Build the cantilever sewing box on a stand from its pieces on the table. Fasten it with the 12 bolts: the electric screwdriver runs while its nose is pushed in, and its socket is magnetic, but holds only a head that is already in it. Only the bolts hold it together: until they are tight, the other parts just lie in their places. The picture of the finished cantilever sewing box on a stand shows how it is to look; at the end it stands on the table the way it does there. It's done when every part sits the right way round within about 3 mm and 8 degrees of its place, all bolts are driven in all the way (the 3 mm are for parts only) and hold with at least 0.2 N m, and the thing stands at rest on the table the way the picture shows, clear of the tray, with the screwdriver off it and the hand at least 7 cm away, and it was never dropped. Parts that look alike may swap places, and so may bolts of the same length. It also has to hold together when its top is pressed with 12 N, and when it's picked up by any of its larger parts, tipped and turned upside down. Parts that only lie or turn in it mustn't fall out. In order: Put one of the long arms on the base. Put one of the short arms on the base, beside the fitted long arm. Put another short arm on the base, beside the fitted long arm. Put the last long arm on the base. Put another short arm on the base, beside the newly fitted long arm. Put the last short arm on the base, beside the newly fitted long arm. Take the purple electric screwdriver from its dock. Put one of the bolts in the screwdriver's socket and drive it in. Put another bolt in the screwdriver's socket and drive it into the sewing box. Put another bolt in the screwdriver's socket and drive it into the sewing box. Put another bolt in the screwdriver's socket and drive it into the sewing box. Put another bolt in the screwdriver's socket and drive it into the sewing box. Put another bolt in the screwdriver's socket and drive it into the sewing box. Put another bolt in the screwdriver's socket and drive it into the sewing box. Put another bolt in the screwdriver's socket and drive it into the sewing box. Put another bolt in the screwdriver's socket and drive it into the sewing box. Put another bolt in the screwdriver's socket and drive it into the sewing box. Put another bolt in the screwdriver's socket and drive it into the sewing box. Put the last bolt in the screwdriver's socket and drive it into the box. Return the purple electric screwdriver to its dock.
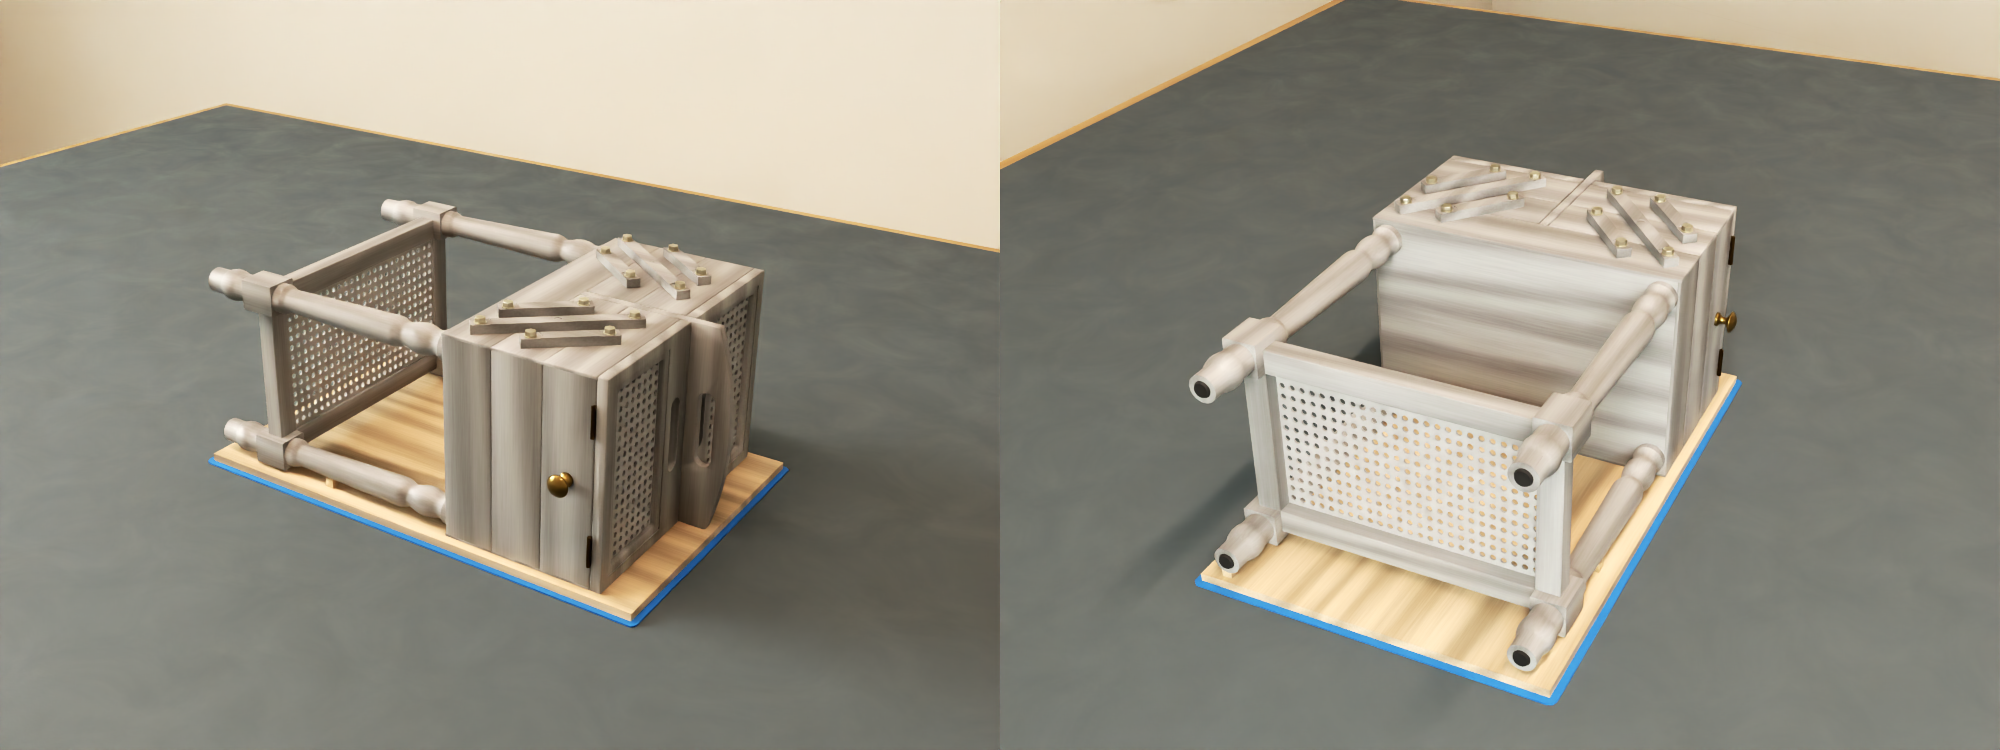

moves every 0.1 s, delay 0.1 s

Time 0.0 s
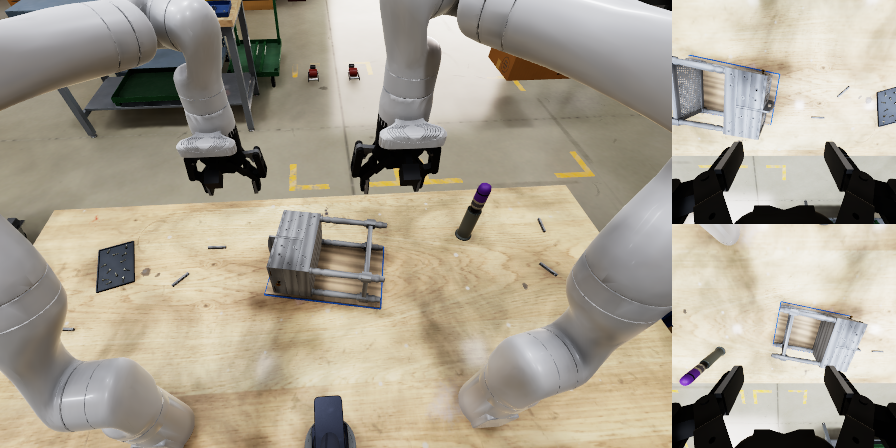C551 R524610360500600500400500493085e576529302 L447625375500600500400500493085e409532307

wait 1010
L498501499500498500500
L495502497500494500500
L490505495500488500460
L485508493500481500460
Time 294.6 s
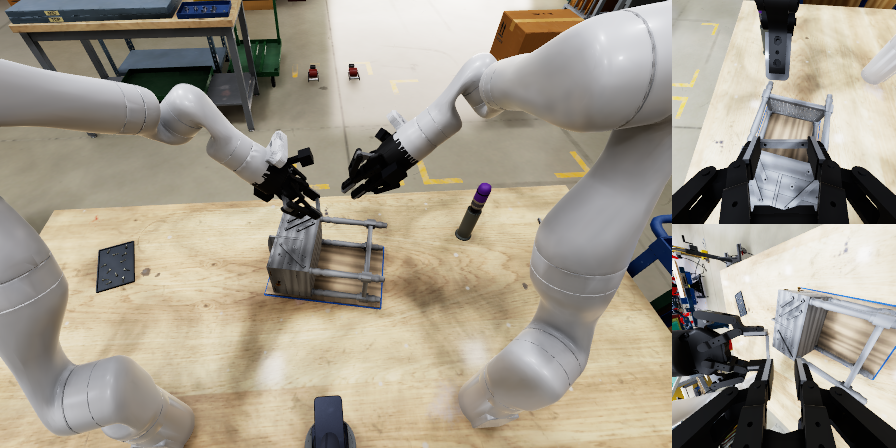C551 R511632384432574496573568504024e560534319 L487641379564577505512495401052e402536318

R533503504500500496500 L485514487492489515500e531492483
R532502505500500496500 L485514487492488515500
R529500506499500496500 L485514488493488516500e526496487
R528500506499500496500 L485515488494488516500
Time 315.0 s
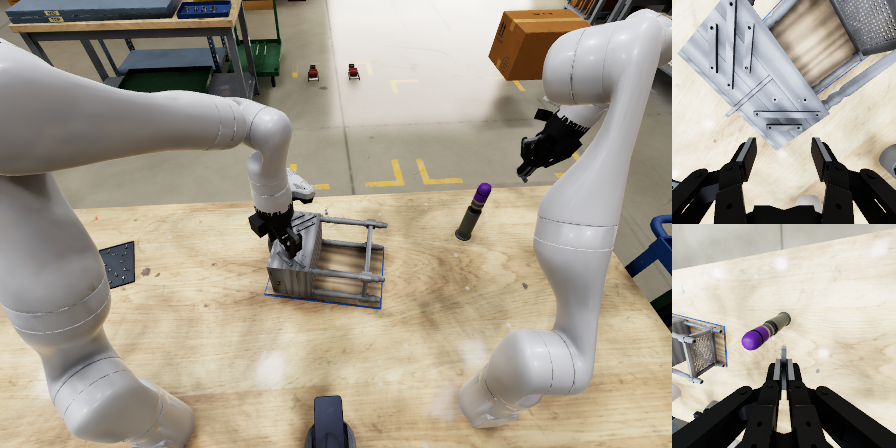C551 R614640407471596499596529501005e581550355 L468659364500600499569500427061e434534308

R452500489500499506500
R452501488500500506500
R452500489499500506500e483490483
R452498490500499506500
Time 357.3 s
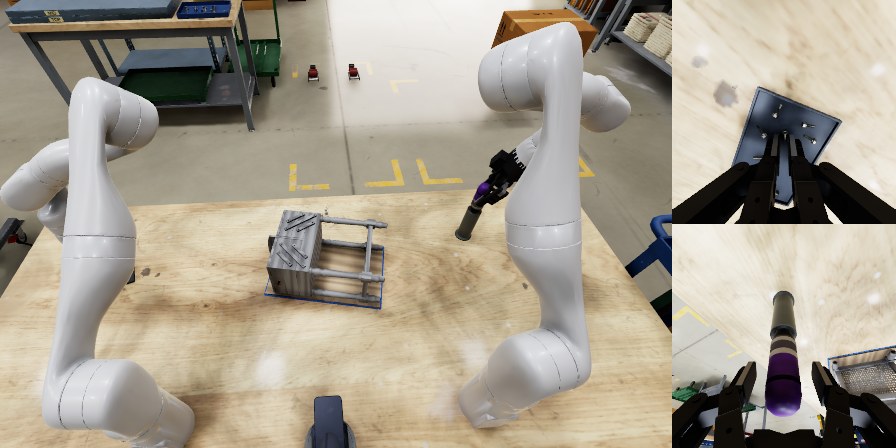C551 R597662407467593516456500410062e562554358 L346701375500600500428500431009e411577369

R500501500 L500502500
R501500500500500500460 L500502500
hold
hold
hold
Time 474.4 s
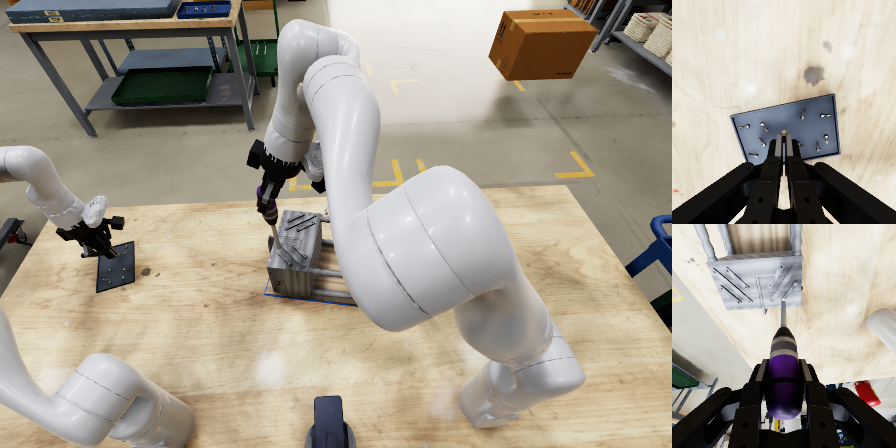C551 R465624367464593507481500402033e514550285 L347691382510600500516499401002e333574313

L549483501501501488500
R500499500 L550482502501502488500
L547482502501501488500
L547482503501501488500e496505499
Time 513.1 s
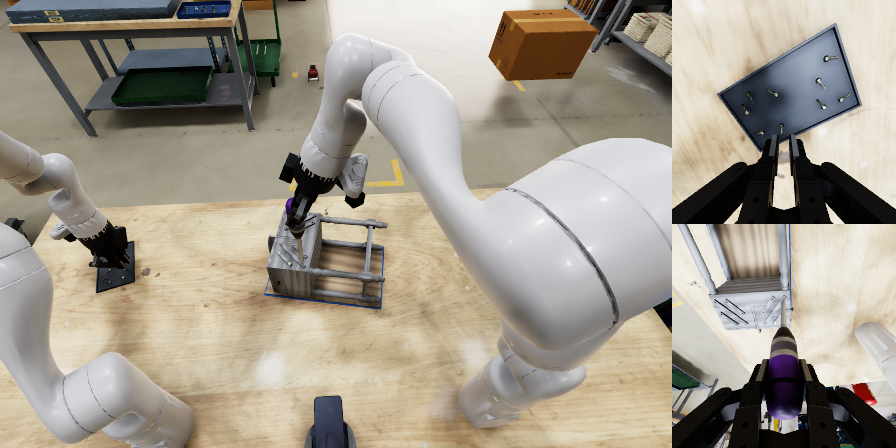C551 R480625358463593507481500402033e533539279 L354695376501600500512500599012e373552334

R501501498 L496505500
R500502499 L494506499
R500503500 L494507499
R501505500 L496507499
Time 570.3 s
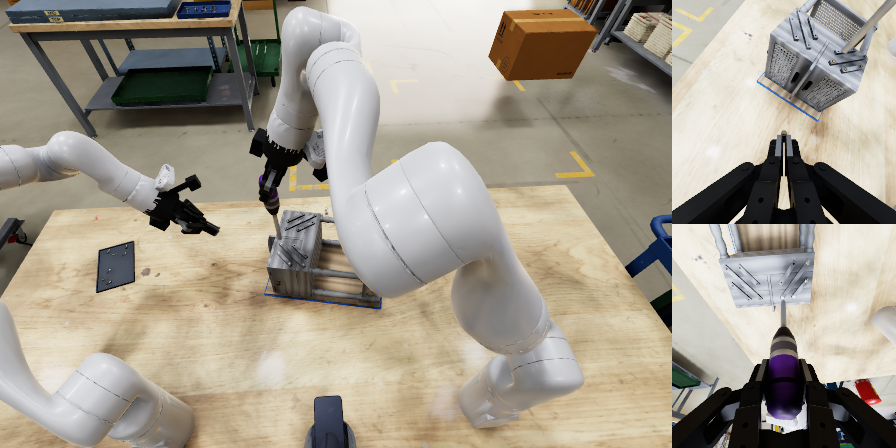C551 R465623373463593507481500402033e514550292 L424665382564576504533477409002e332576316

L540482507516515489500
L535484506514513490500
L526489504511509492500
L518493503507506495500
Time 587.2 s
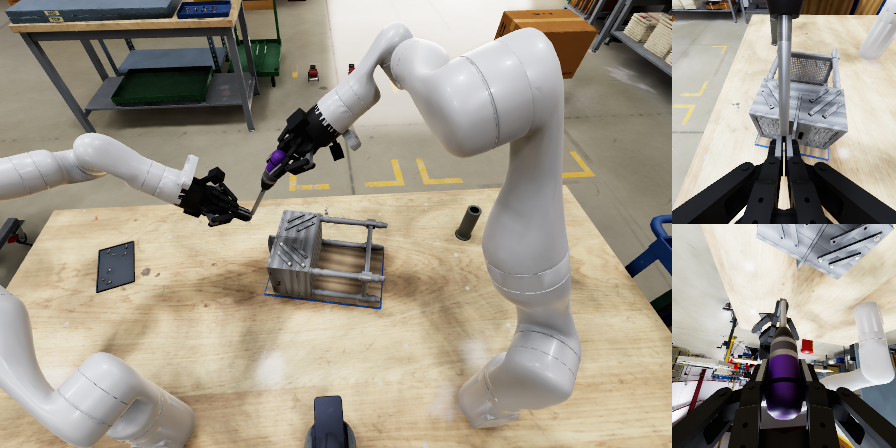C551 R468619387425565486527510404033e536543324 L444657386578562505507499400002e328592326

hold
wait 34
L500500500500500500514
L500500500500500500506
hold
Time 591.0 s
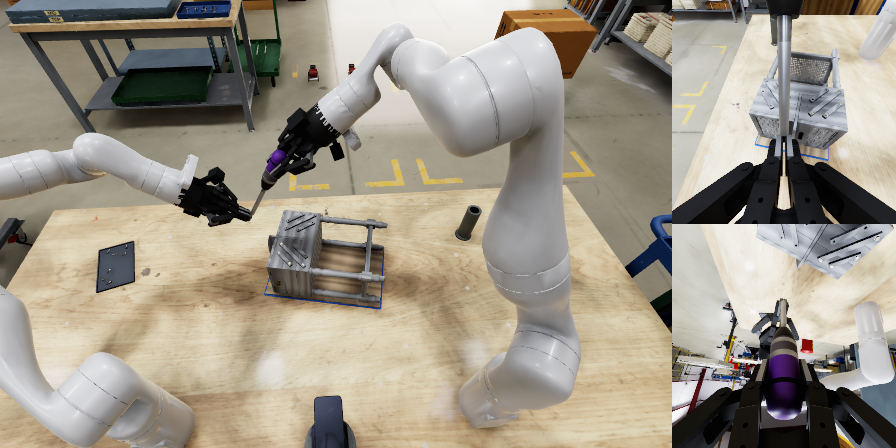C551 R468619387425565485527509404033e536543324 L444657386578562505507499400014e328592326

hold
hold
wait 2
L499499500
L497498499
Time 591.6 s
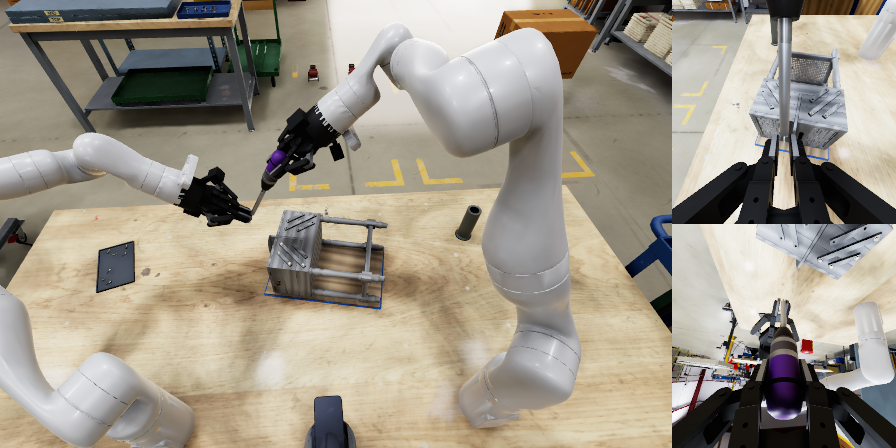C551 R468619387425565485527510404033e535543324 L444657386578562505507499400012e328592326

L492495499
L486492499
R501498500 L478493499498499502500
R502497501 L472497498495497505500
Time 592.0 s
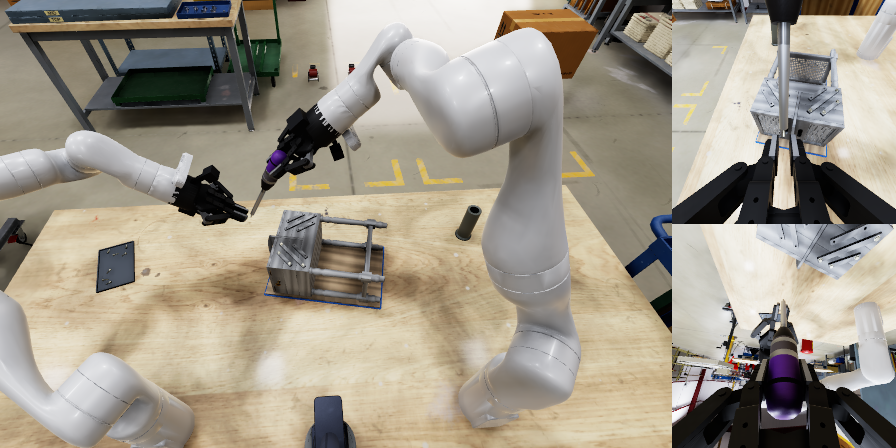C551 R468619387425565485527510404033e535543324 L441654386578562505507499400012e326592323

R504495503500503498500 L464505497493495507500
R506495505499505494500 L457512495492493509500
R506496507498508490500e494499489 L454517494491491511500e502482481
R508499510497512487500 L455518494490491511500
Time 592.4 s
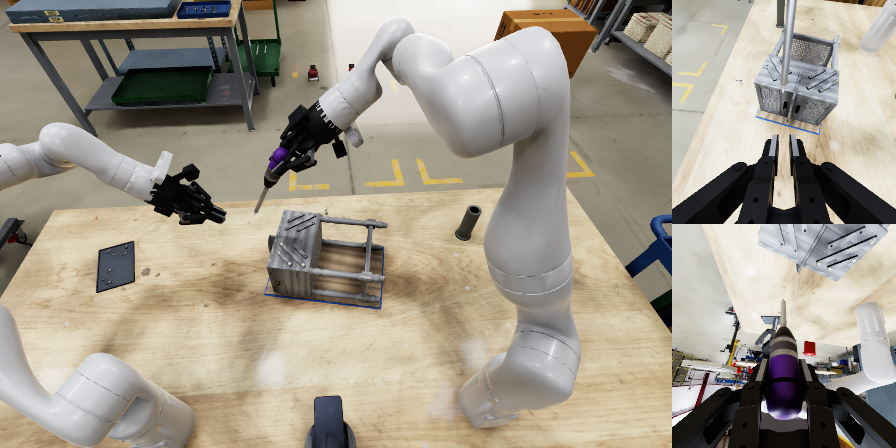C551 R469618388427567488524508403033e536542323 L426656384572569505515491401012e326586315

R509501511497514485500 L457518494491491511500
R508503513497515484500e484505489 L460516495492491511500
R507504514498516484500 L464513495493491510500
R507508513498516485500 L461515495493490511500
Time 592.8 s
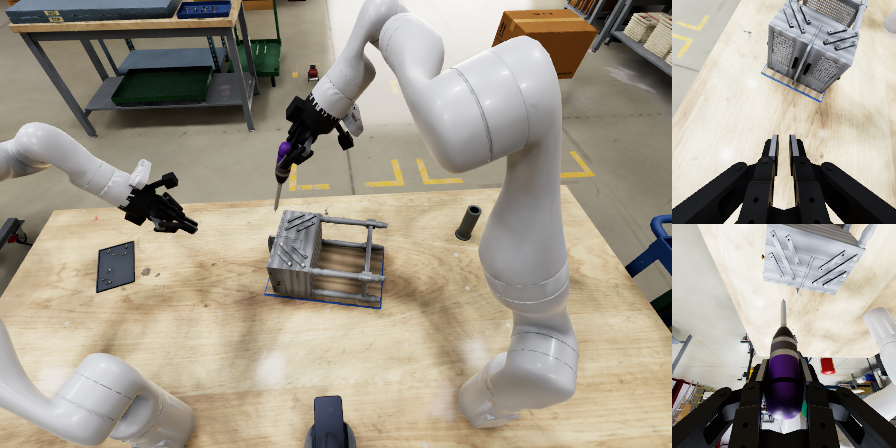C551 R473618392442581497505500400033e531543318 L408663382560580504530482406012e328578309

R508509512499515486500 L456516494492489512500
R507511510500511489500 L454517494492489513500
R504510507500507493500 L452519495493488513500
R502508505500504497500 L454520496494488513500e509488499
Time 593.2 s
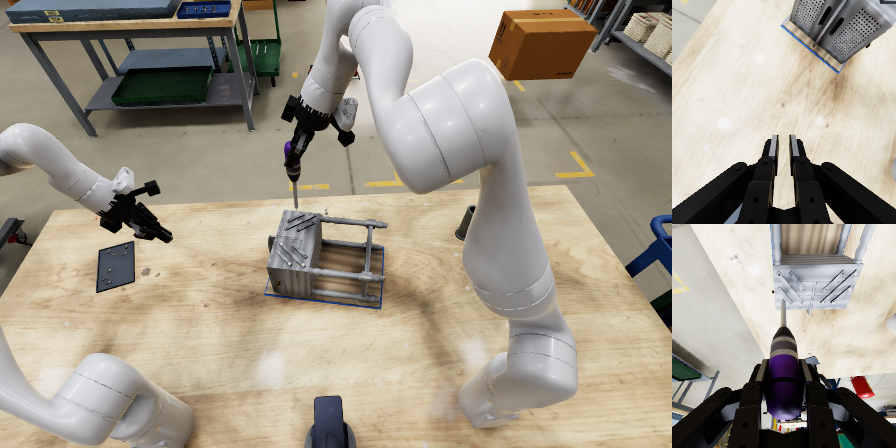C551 R476621397459591506484499401033e523547316 L389670379545589503547479415012e333571306

R501506501500501499500 L454520496494487513500
R500503499 L454519496495487513500
L453518496496487513500
L452518496496487513500
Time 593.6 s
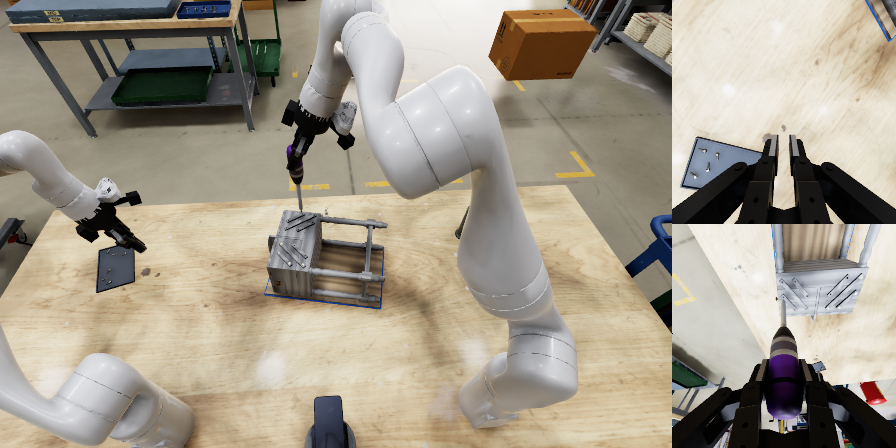C551 R476624398463592507481500402033e522548316 L369678377528596501566482427012e336566306

L452517497497487513500
L456518496498487512500e506497507
L461520495498488511500
L470521495499491509500
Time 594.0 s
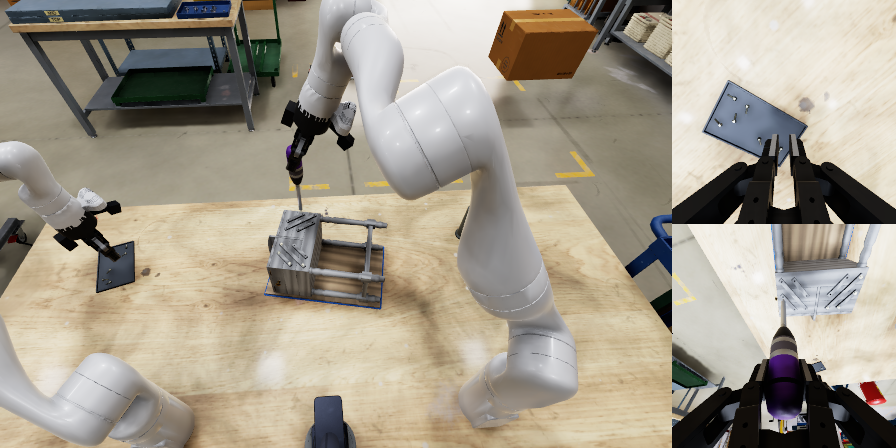C551 R476624398463592507481500402033e522548316 L349686375510599500581492442012e339564308

L480519496500495507500
L490515498500497504500
L497510500
L500505500
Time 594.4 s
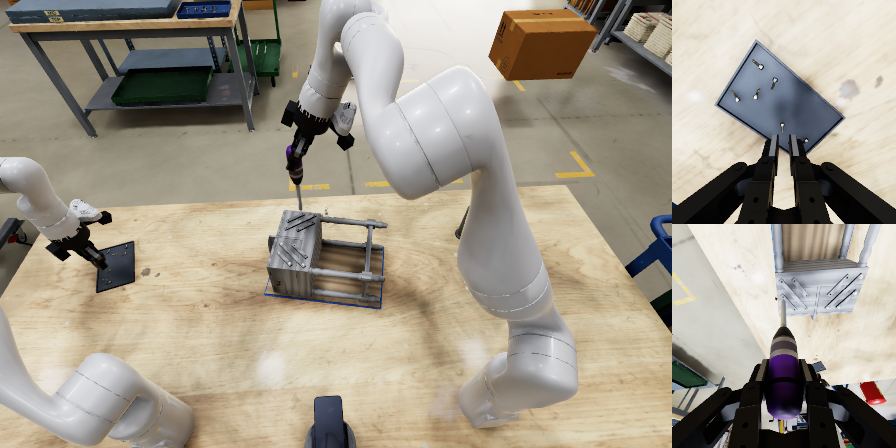C551 R476624398462592507481500402033e522548316 L339694374501600500587499451012e340565312

L501501500
hold
hold
hold
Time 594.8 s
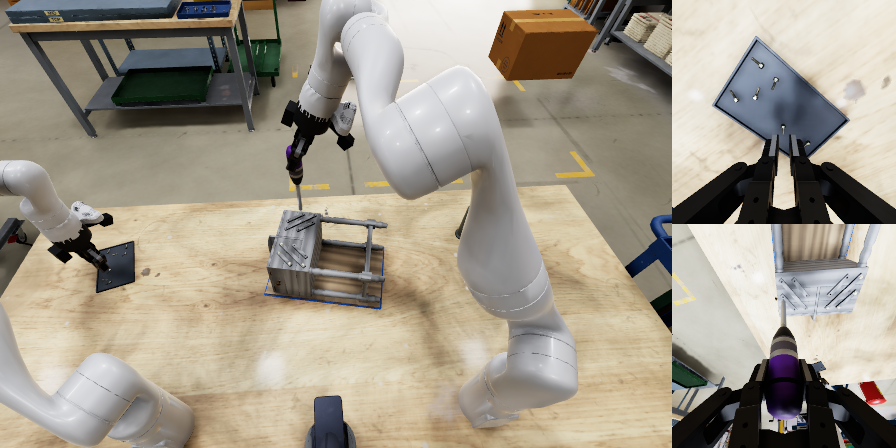C551 R476624398462592507481500402033e522548316 L339695374501600500587499451012e339566312

hold
hold
hold
hold
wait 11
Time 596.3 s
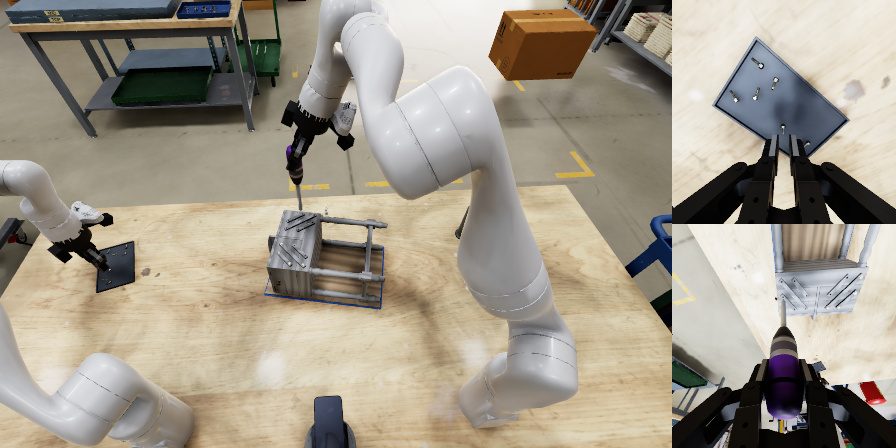C551 R476624398462592507481500402033e522548316 L339695374501600500587499451012e340565312

hold
hold
hold
hold
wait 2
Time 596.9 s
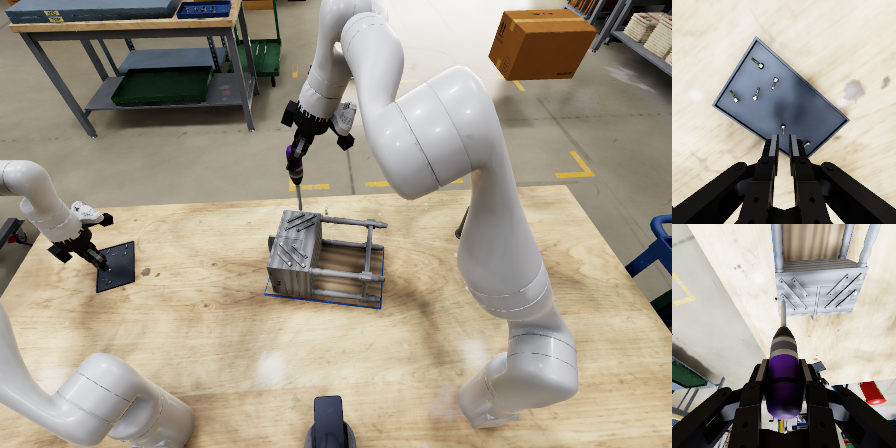C551 R476624398462592507481500402033e522548316 L339695374501600500587499451012e340565312

hold
hold
hold
hold
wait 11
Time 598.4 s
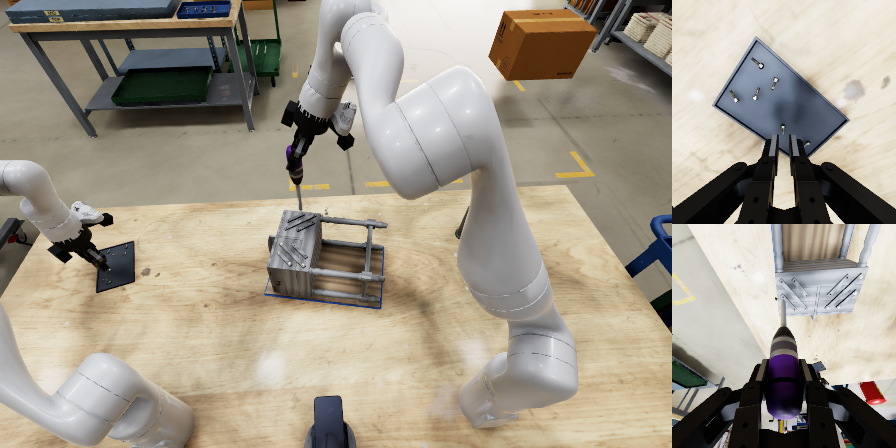C551 R476624398462592507481500402033e522548316 L339695374501600500587499451012e340565312

hold
hold
hold
hold
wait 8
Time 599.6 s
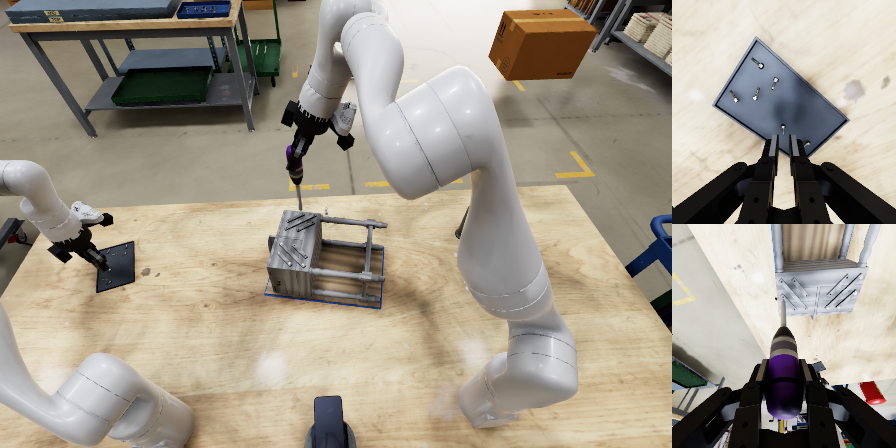C551 R476624398462592507481500402033e522548316 L339695374501600500587499451012e340565312

hold
hold
hold
hold
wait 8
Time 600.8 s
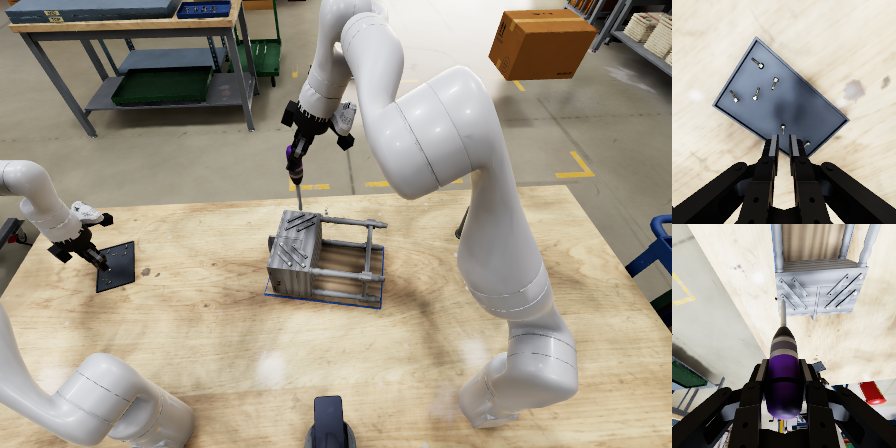C551 R476624398462592507481500402033e522548316 L340695374501600500587499451012e340565312

hold
hold
hold
hold
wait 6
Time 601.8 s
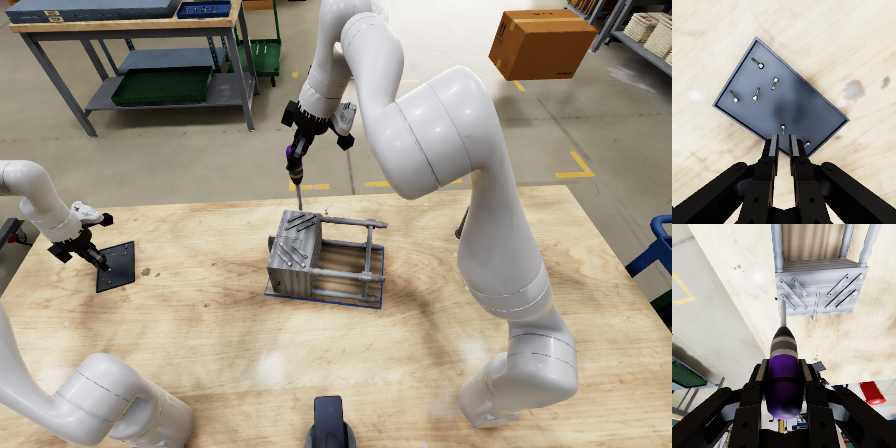C551 R476624398462592507481500402033e522548316 L339695374501600500587499451012e340565312

hold
hold
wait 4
R501500500 L500501500
R503502500 L501503501
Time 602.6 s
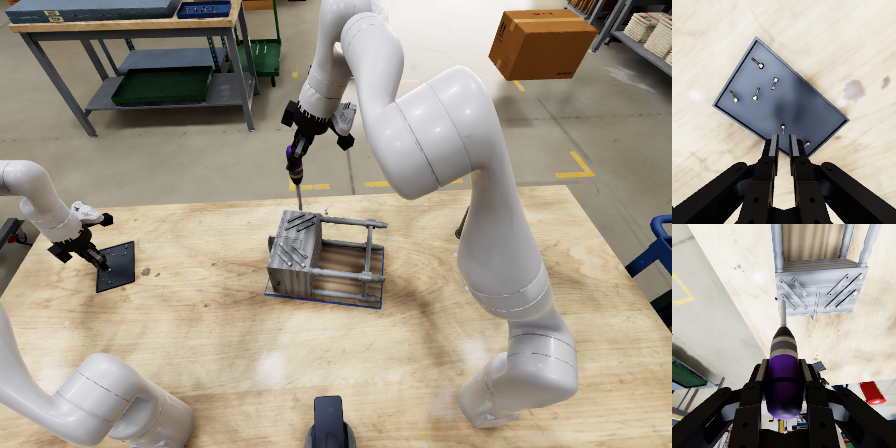C551 R476624398462592507481500402033e522548316 L339695374501600500587499451012e340565312

R503503500 L502505503
R502504500 L503507505
R500504500 L501508504
R500504500 L501507502
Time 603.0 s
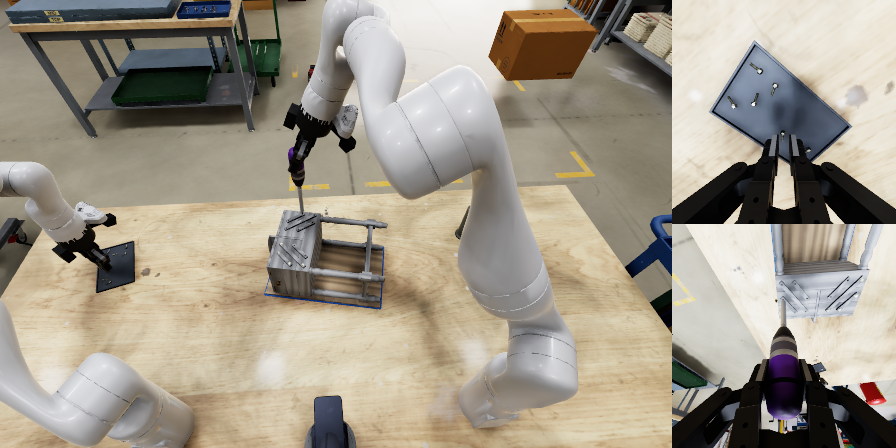C551 R477626398462592507481500402033e522548316 L340697375501600500587499451012e339567314

R500503500 L500505501
L500504501
L500504500
L500503500
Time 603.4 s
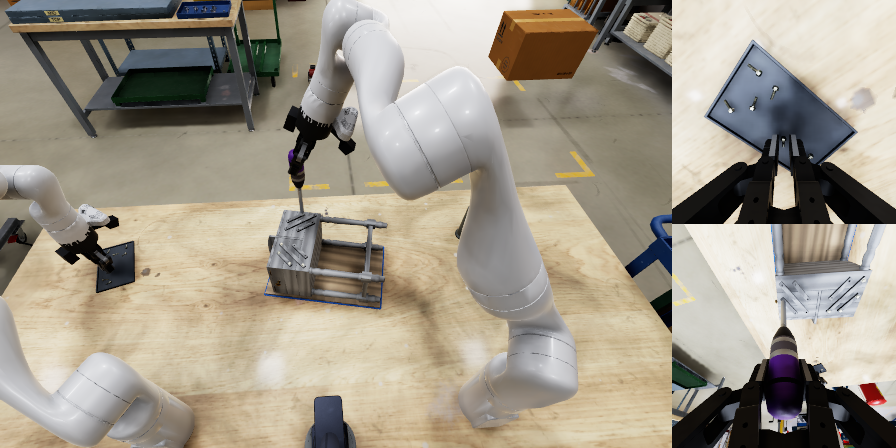C551 R477627398462592507481500402033e521548316 L340700375501600500587499451012e339568316

L501503500
L500504499
L500503500
L499503500
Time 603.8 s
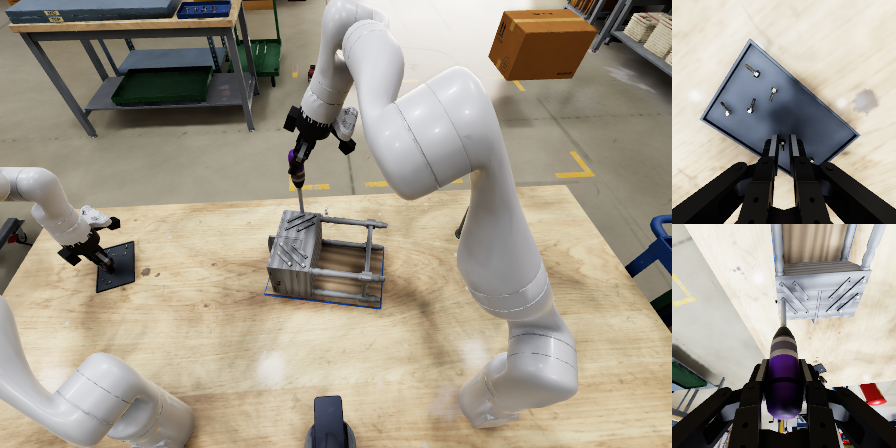C551 R477627398462592507481500402033e521548316 L340701375501600500587499451012e338569316

L500502500
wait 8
L500502500500501500494
R500500500
R500501500 L500502500500500500500
R500502500 L500499500
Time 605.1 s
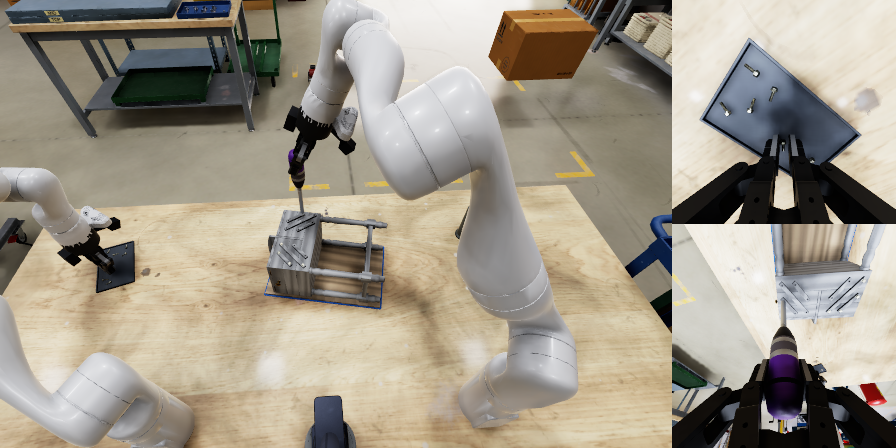C551 R477627398462592507481500402033e521548316 L340701376500600500587500450006e338569317

R500503500 Le497503499
R500504500 L500502500
R500506500
hold
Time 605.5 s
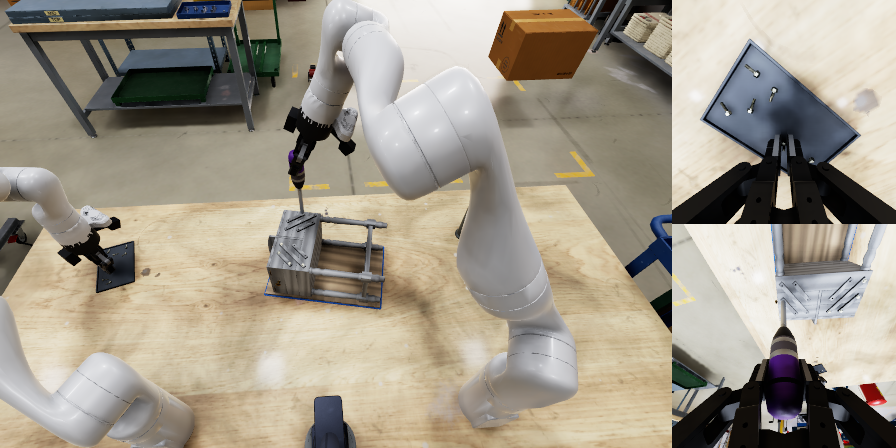C551 R477628398462592507481500402033e521548316 L340701376500600500587500450006e338569316

R499506499 L500501500
hold
L500500501
hold
